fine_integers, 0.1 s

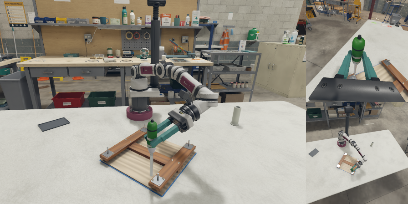R 609 -2 963, 31 -86 -40, -94 -34 0, 31. Camera 1093 -66 1278, -92 13 -36, 13 99 2
60895,-176,96326,18121,-12672,11796,3117

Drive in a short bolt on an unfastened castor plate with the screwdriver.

60842,268,95625,18114,-12664,11806,15
